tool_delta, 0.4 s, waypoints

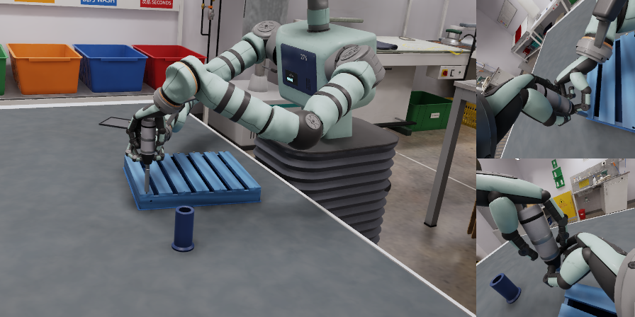R -171 443 1134, 35 40 -85, -92 0 -38, 11, tips 14 23 90, 14 55 91, 6 38 53. L -173 404 1139, -1 100 0, 92 1 -38, 36, tips 13 -15 104, 20 -64 106, 6 -64 105. Base. Camera 567, 3 35 94, 100 -9 0

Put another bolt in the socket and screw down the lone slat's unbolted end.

R496500502500500500489t502511495i503487494m500500500 L500501507500500500499t500499500i500500500m500500500
